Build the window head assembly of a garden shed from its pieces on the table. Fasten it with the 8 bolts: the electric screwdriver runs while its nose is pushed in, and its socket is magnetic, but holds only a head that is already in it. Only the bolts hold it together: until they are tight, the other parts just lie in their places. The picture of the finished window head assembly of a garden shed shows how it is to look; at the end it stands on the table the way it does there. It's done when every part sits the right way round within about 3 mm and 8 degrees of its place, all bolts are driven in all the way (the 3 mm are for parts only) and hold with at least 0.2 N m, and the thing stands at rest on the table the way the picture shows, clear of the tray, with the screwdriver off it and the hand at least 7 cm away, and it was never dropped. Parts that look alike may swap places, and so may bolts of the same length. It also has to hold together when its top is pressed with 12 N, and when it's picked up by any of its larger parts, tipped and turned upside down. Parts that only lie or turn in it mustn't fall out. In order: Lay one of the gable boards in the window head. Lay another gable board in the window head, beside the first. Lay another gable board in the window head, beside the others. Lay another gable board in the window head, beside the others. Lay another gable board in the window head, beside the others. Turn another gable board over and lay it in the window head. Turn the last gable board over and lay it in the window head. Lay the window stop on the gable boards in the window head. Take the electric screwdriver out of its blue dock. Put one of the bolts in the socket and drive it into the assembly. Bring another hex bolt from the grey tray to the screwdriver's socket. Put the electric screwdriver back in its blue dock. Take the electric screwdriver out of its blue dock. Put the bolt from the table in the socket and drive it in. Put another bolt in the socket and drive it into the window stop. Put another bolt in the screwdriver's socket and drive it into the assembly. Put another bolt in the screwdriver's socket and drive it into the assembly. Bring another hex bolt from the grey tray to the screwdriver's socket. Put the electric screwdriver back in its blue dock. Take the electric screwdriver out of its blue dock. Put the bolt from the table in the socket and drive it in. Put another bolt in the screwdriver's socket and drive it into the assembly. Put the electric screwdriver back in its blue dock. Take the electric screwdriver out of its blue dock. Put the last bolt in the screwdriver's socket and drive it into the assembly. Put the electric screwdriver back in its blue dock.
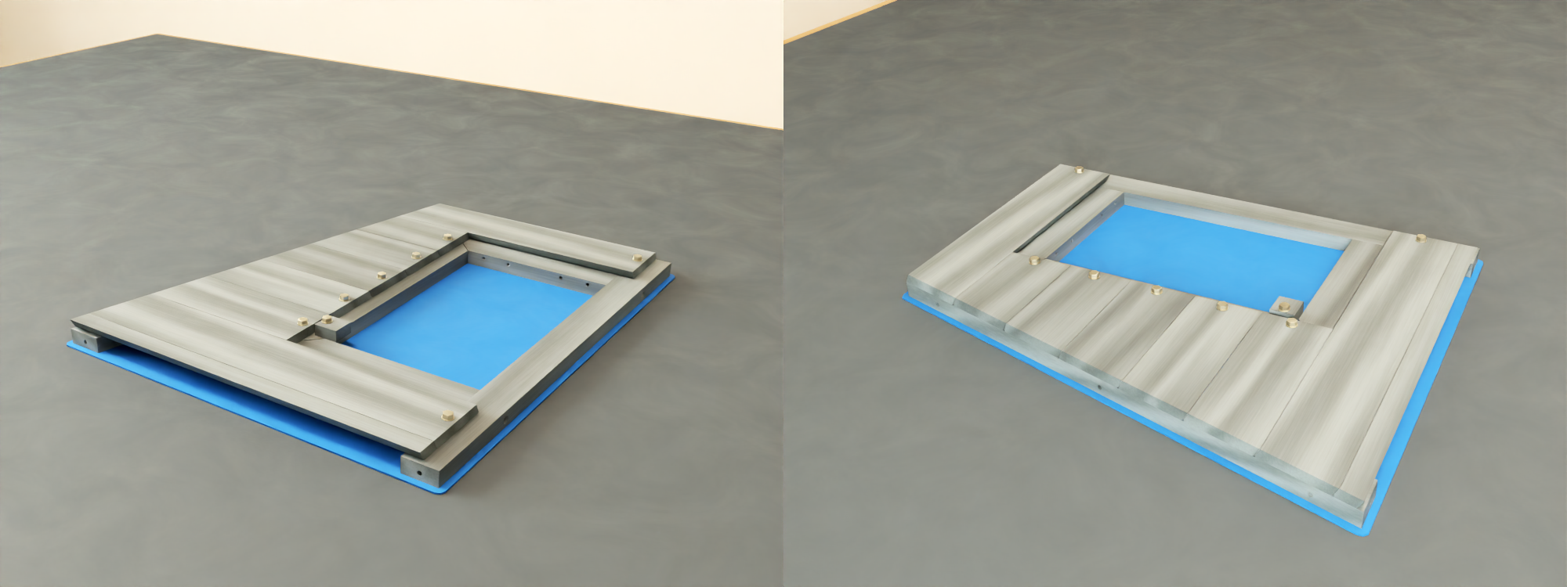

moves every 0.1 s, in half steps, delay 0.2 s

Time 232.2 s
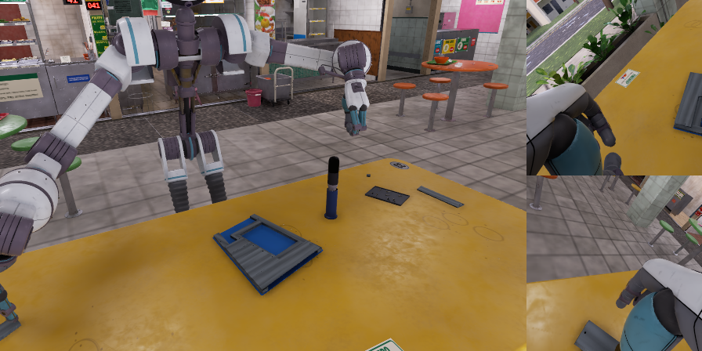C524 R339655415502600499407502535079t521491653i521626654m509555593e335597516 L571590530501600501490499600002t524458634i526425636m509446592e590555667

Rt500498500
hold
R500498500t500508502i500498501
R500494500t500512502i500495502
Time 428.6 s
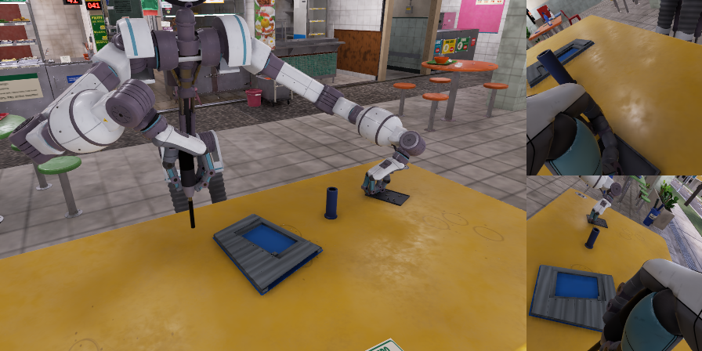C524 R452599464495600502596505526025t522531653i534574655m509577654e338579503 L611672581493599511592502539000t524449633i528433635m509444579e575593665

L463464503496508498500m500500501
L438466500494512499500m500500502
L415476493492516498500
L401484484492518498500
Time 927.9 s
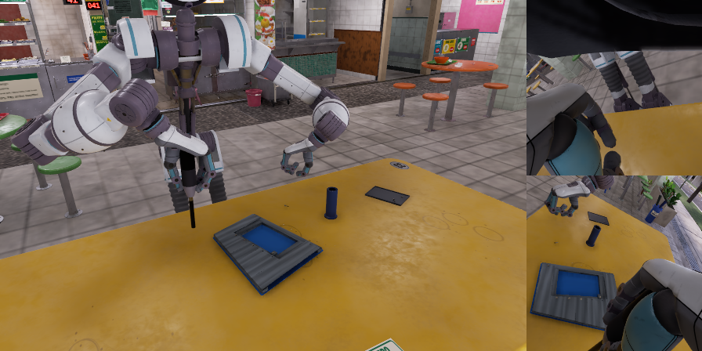C524 R452600465493600501596507526024t521531652i533573654m508577655e339580503 L528647571490599493587505450000t524456633i527427635m509446593e572598664

L474518481502536490500e518478429
L475514482502536492500e515476430
L479514483502534492500e514474429
L480516486502534490500e512476428
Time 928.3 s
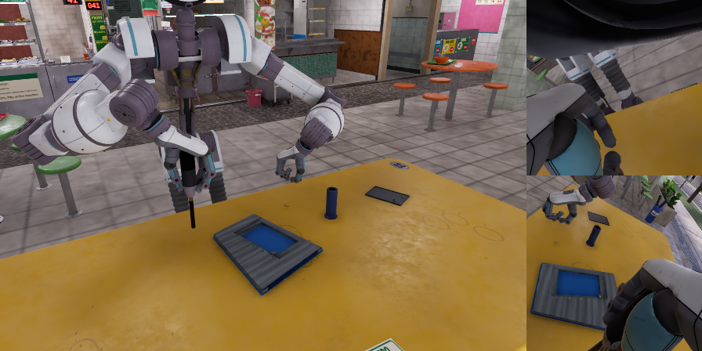C524 R452600465493600501596507526024t521531652i533573654m508577655e339580503 L522650567496600496570500429000t524456633i527427635m509446593e576593648

L480514486504536491500e508474426
L481514484504536491500e505472425
L483514485504534491500e503468424
L481516489506534492500e500468425
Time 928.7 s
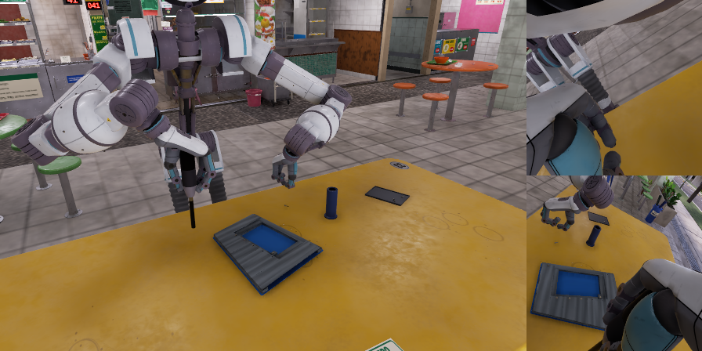C524 R452600465493600501596507526024t521531652i533573654m508577655e339580503 L519654563502600499549498413000t524456633i527427635m509446593e578588632

L483516490506536492500e496468423
L483520490506536492500e492472423
L481524489506534492500e486480427
L486528491505524494500e486482440
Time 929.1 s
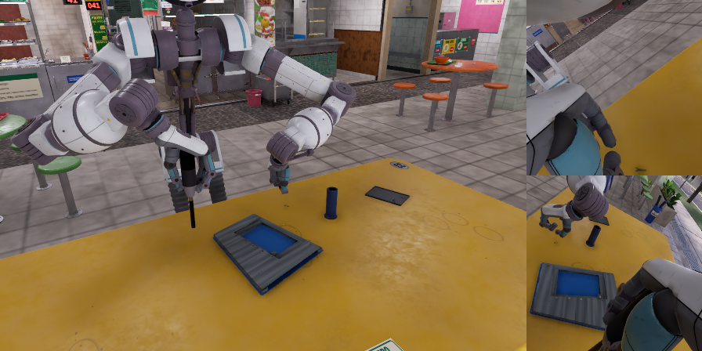C524 R452600465493600501596507526024t521531652i533573654m508577655e339580503 L515658561508600502523500403000t524456633i527427635m509446593e577581616

L494532495504512497500e491482458
R499498502 L498526499501506498500e497484474
L500514500e501484485
L499506502
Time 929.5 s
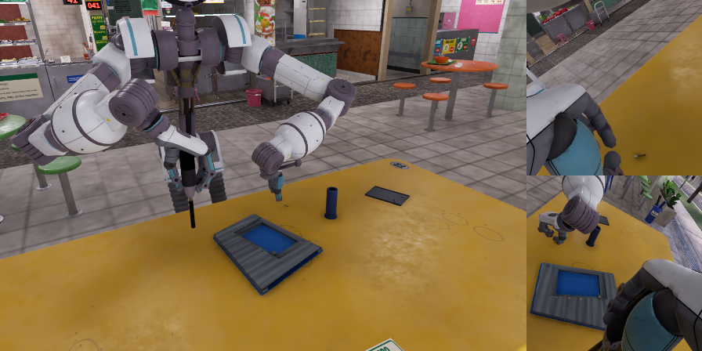C524 R452600465493600501596507526024t521531652i533573654m508577655e339580503 L513665559513599503508502400000t524456633i527427635m509446593e575578606

hold
hold
hold
hold
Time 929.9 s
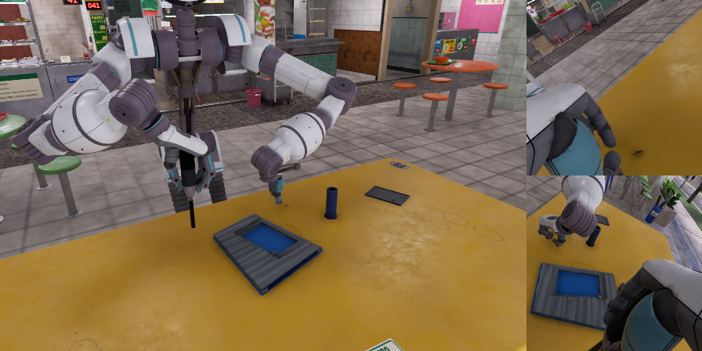C524 R452600465493600501596507526024t521531652i533573654m508577655e339580503 L513665559513599503508502400000t524456633i527427635m509446593e575577605

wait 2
Le503480488
Le506466478
L501498498e505462476
Le503474484
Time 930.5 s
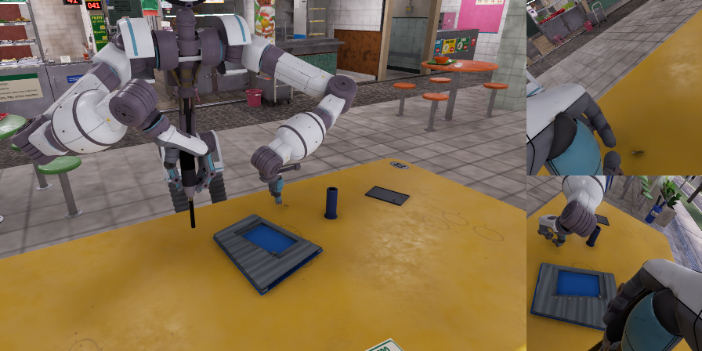C524 R452600465493600501596507526024t521531652i533573654m508577655e339580503 L513665559513599503507502400000t524456633i527427635m509446593e575573603

hold
hold
hold
hold
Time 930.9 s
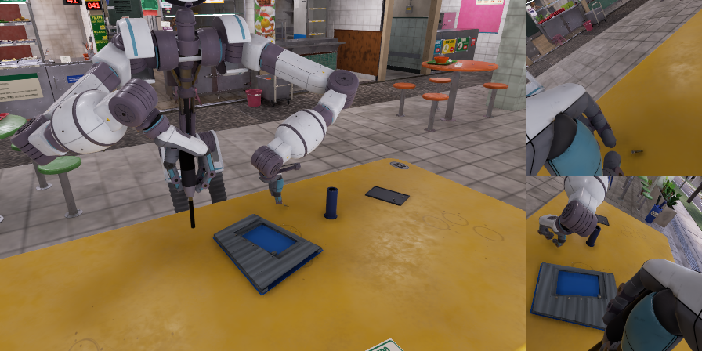C524 R452600465493600501596507526024t521531652i533573654m508577655e339580503 L513665559513599503508502400000t524456633i527427635m509446593e576570601

hold
hold
hold
Ri497483493
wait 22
Rt503530491
hold
hold
hold
hold
hold
hold
hold
hold
hold
hold
hold
hold
hold
hold
hold
hold
L502500501
L510506502500506500500
L519512502500512500500
L530520503500518500500
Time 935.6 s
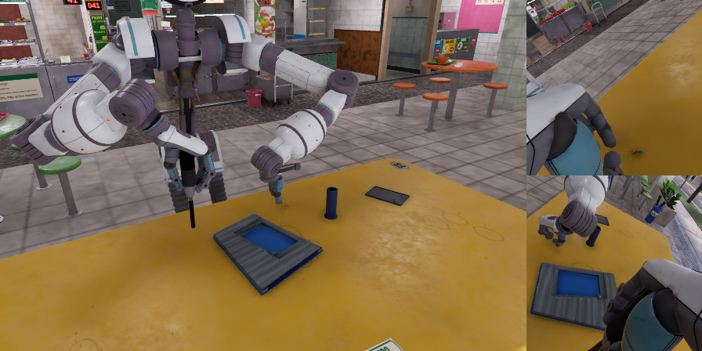C524 R452600465493600501596507526024t521531652i534573654m508577655e339580503 L513666559513599503507502400000t524456633i527427635m509446593e576570601

L533524505500520500500
L524522505500516500500
L510514502
L502508501
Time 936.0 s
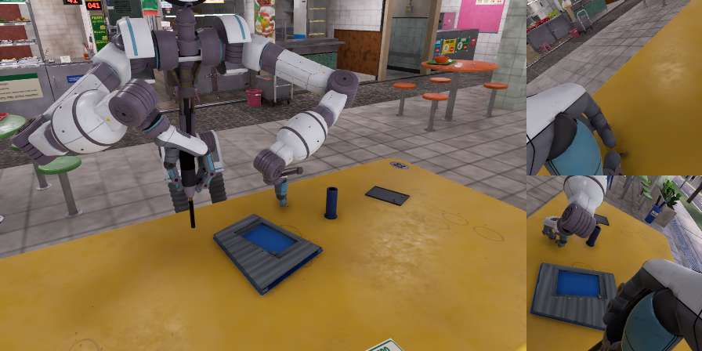C524 R452600465493600501596507526024t521531652i534573654m508577655e339580503 L520670560513599502493502400000t524456633i527427635m509446593e576570602

hold
hold
hold
hold
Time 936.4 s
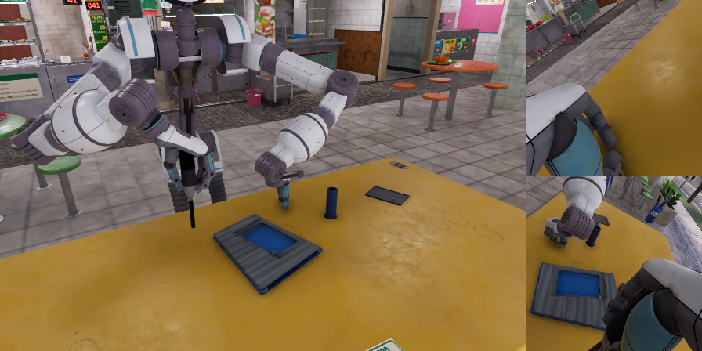C524 R452600465493600501596507526024t521531652i534573654m508577655e339580503 L520672560513599501492502400000t524456633i527427635m509446593e576570602

hold
L500504500
L500510500
L500512500
L500510500
L500508500
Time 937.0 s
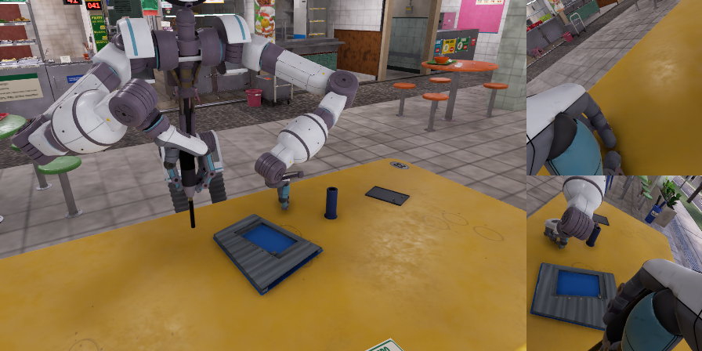C524 R452600465493600501596507526024t521531652i534573654m508577655e339580503 L520673560513599501492502400000t524456633i527427635m509446593e576571602

Lt500501501
Li500500501
L502504501t499501502
hold
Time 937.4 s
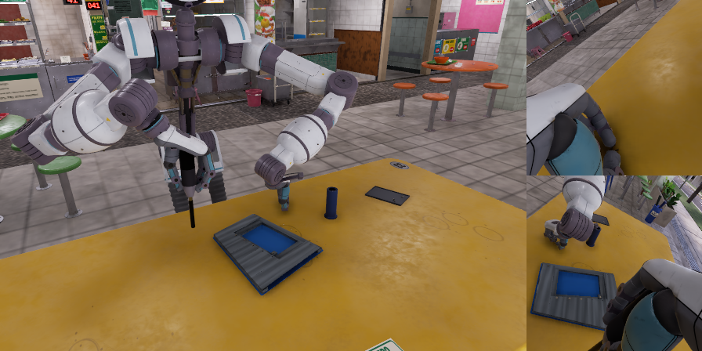C524 R452600465493600501596507526024t521531652i534573654m508577655e339580503 L520673560513599501492502400000t525456632i527427635m509446593e575571602

hold
L502504501t500501501
Lt500498500i500503499m500500498
Lt500496499i500504498m500501496
L500502500t500495498i501505497
L499502502i501504498m500500496
Lt500497499m500500496
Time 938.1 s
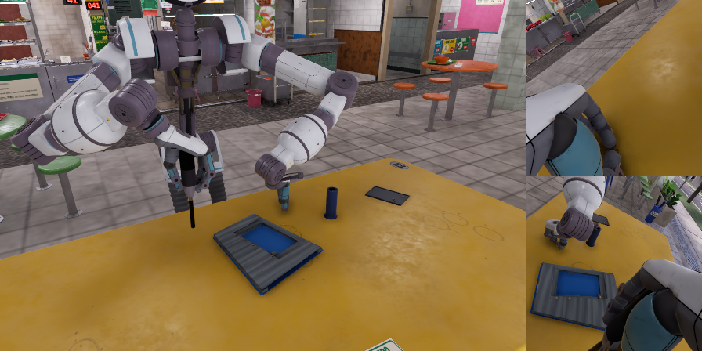C524 R452600465493600501596507526024t521531652i534573654m508577655e339580503 L520673560513599501492502400000t524454632i527430634m509447590e576571602

Li500502500m500500496
Lt500498500m500500496
L502502501i500502500m500500496
L502504501t500498500m500500496
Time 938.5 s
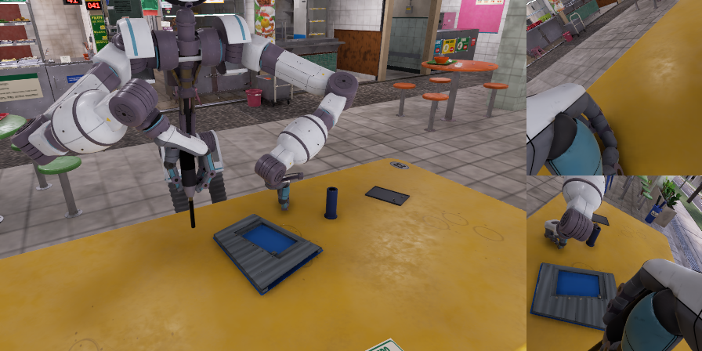C524 R452600465493600501596507526024t521531652i534573654m508577655e339580503 L520674560513599501492502400000t524451631i528433633m509447586e575571602

L500506500i500502500m500500496
Lt501497500m500499497
hold
L499504502m500498499
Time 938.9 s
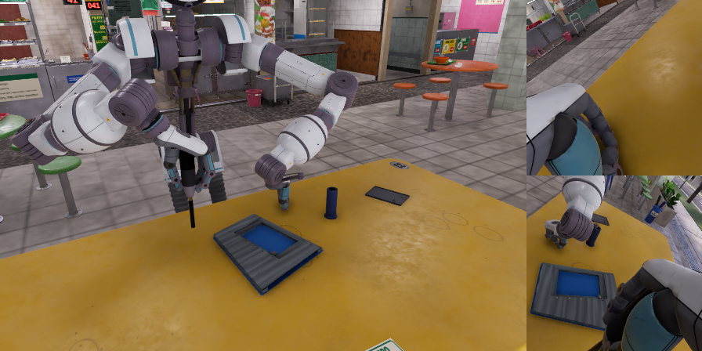C524 R452600465493600501596507526024t521531652i534573654m508577655e339580503 L520674560513599501492502400000t524450631i528433633m509447581e575571602

Lm500498499
Ri497482493 Li500503499
L502504501
hold
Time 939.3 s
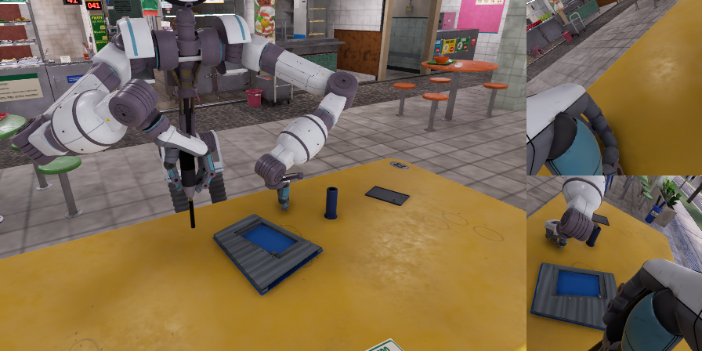C524 R452600465493600501596507526024t521531652i534573654m508577655e339580503 L520674560513599501492502400000t524450632i528433633m509444579e576571602

hold
hold
Le483606574
hold
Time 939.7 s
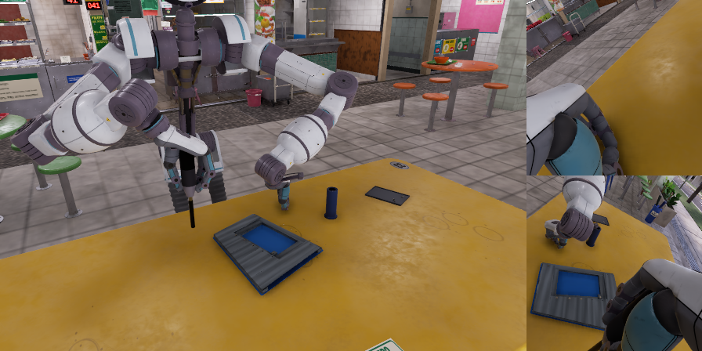C524 R452600465493600501596507526024t521531652i534572654m508577655e339580503 L520674560513599501492502400000t524450632i528433633m509444579e576571602

hold
hold
hold
hold
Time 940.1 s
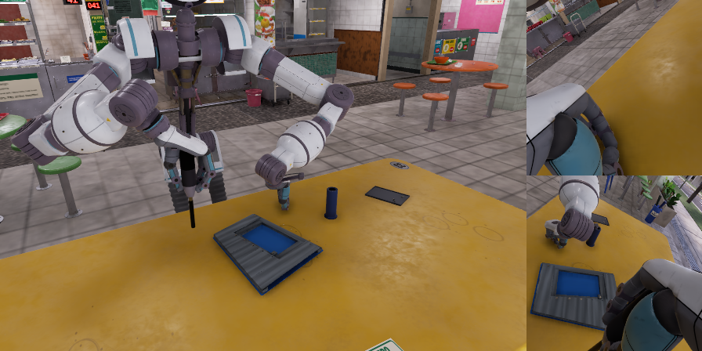C524 R452599465493600501596507526024t521531652i534572654m508577655e339580503 L520674560513599501492502400000t524450632i528434634m509444579e573584611

hold
hold
hold
hold
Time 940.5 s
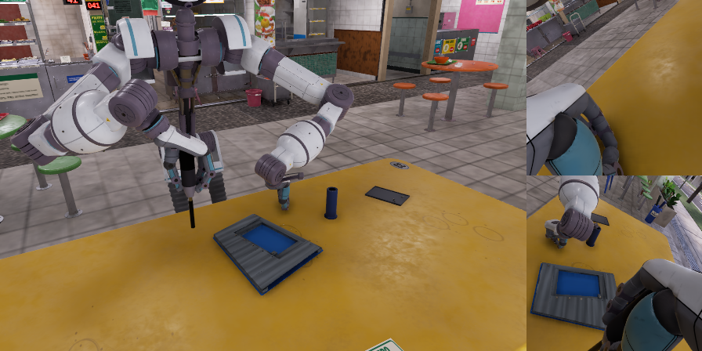C524 R452600465493600501596507526024t521531652i534572654m508577655e339580503 L520674560513599501492502400000t524450632i528433634m509444579e574584611

hold
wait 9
L499500502i500502500e503490493
Ri496482492 L499494502t500498500
L500484500t500499500m500500501
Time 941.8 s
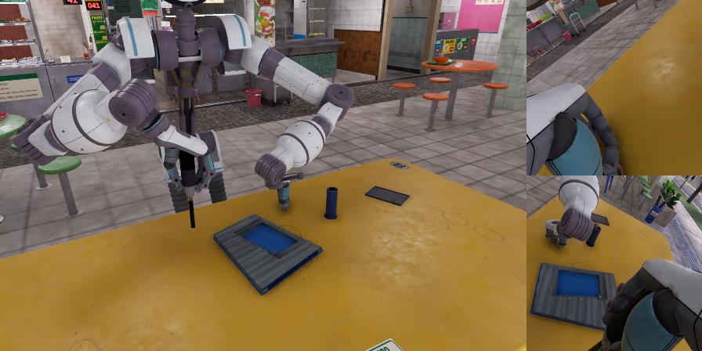C524 R452600465493600501596507526024t521531652i534572654m508577655e339580503 L520673560513599501492502400000t525450632i528434634m509444579e574584611

L502478496496494498500t500498499
L507478490491482496500i500502499
L510482489488474492500m500501501
L510484489486470491500
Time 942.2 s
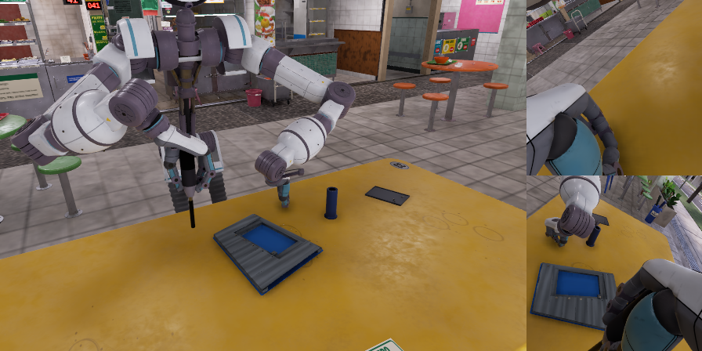C524 R452600465493600501596507526024t521531652i534572654m508577655e339580503 L521669559515599499498499400000t524450632i528434635m509444580e575582612

L506488492486468493500e510488520
L503490495483468494500
L500492500483470494500
Rt504530491 L498494504483470494500
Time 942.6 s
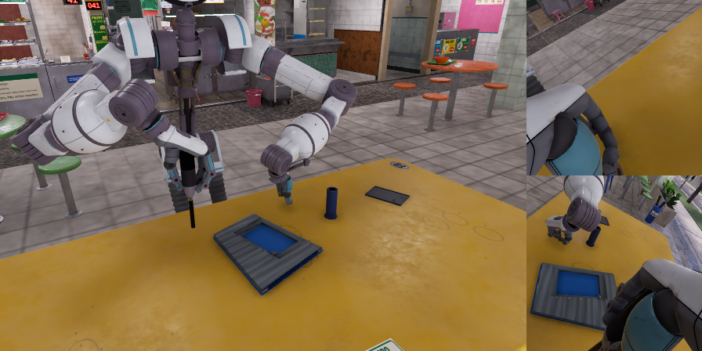C524 R452600465493600501596507526024t521531652i534572654m508577655e339579503 L523666557523597491524485404000t524450632i528434635m509445580e577579616

L501492503480470495500
L500492504480470500500m500500501
Rt503530491 L499494506479470501500
L497494505479470503500
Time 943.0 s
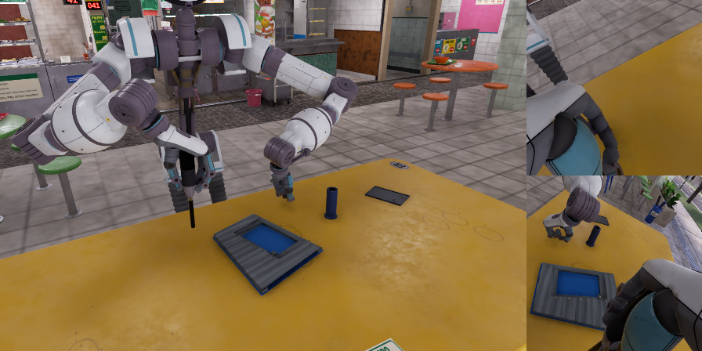C524 R452600465493600501596507526024t522531652i534572654m508577655e339580503 L523665557528594483545472415000t524450632i528434635m509445581e580579624

L499494506478472505500
L498496508476474509500
L498496508476476513500
L501494507474478517500
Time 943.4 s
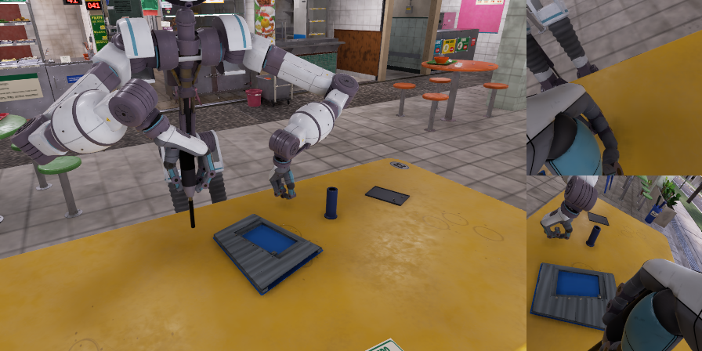C524 R452600465493600501596506526024t521531652i534572654m508577655e339580503 L522664558530592475560462430000t524450632i528434635m509445581e583577635

L501494507475482519500
L501496507475484524500
L502496505475488526500
L505496504475490526500
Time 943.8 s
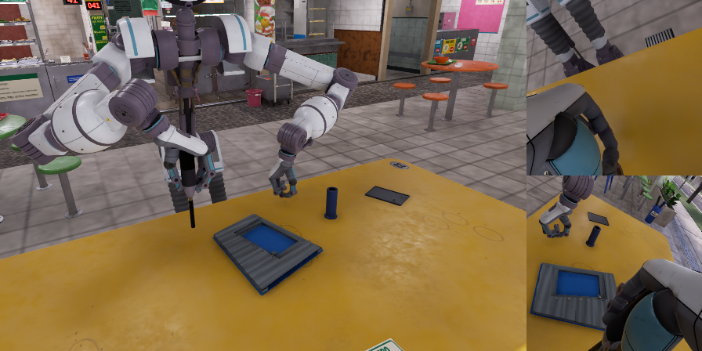C524 R452600465493600501596506526024t521531652i534572654m508577655e339580503 L522663559522590463575460448000t524450632i528434635m509445581e586573650

L502498505476492528500
L502498505475494530500
L505498504475496530500
L505500504475498530500
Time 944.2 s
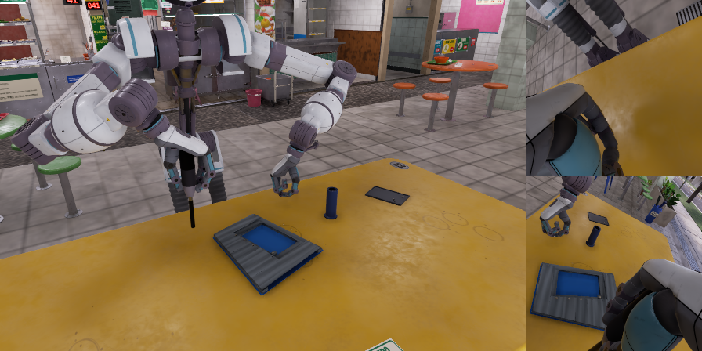C524 R452600465493600501596506526024t521531652i534572654m508577655e339580503 L522662559508585449586468460000t524450632i528434635m509445581e587567665

L505500503477500531500
L507502503477500529500
L505502503476500528500e496490531
L505504503475502530500
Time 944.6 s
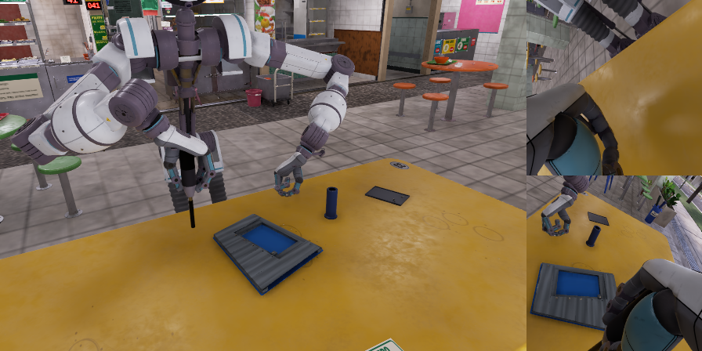C524 R452600465493600501596507526024t521531652i534572654m508577655e339580503 L522661559489574434592483466000t524450632i528434635m509445581e586563675

L505502503477502529500
L506502501479502526500
L504502500482502520500e485528522
L502502501487502514500t501498500e483536523
